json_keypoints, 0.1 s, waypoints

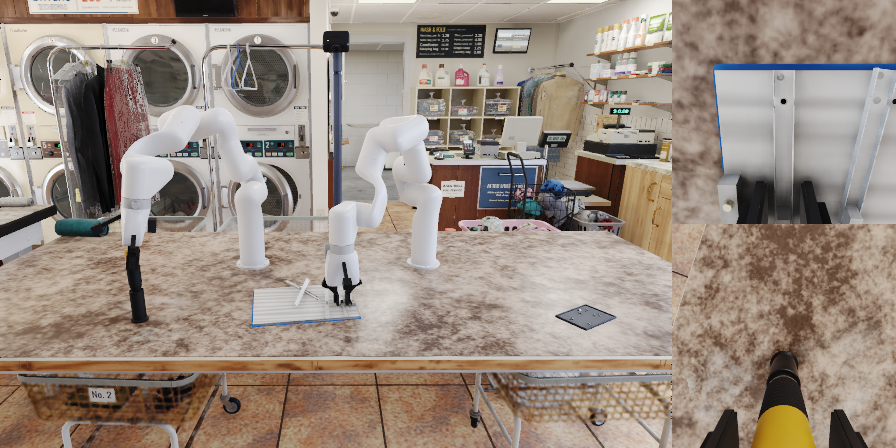R 510 -579 189, 6 -14 -99, -93 -36 -1, 60. L 429 10 33, 0 0 -100, 16 -99 0, 22. Camera 1715 -6 627, -96 0 -27, 0 100 0
{"right": {"points": [502.0, -562.0, 307.6, 547.3, -565.0, 189.4, 472.2, -593.6, 188.7]}, "left": {"points": [428.7, 9.9, 153.1, 431.9, -10.3, 33.0, 425.3, 31.3, 33.2]}}

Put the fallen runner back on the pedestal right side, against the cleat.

{"right": {"points": [502.2, -562.4, 307.6, 547.1, -564.9, 189.3, 472.2, -594.1, 188.8]}, "left": {"points": [428.6, 10.7, 161.1, 431.9, -10.3, 41.1, 425.4, 31.3, 41.0]}}
